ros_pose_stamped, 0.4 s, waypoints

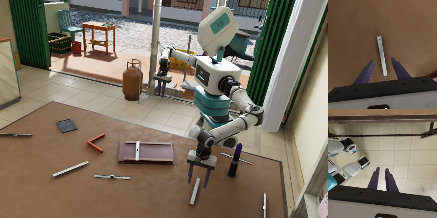R 350 -215 908, 0 -1 -100, 71 -70 1, 21. L 389 622 824, 0 0 -100, 83 -56 0, 66. Base. Camera 884 1453 1703, -29 -84 -46, -96 28 9
right_pose: {position: {x: 0.3497, y: -0.2155, z: 0.9079}, orientation: {x: 0.923, y: 0.384, z: 0.000, w: 0.003}}
right_gripper: {position: 0.0209}
left_pose: {position: {x: 0.3889, y: 0.6221, z: 0.8235}, orientation: {x: 0.884, y: 0.467, z: -0.001, w: 0.001}}
left_gripper: {position: 0.0661}
base: {forward: 0.0000, left: 0.0000, turn_left: 0.000}

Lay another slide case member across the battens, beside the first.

right_pose: {position: {x: 0.3504, y: -0.2154, z: 0.9076}, orientation: {x: 0.923, y: 0.385, z: 0.000, w: 0.003}}
left_pose: {position: {x: 0.3961, y: 0.6325, z: 0.8135}, orientation: {x: 0.882, y: 0.471, z: 0.000, w: 0.001}}
left_gripper: {position: 0.0581}
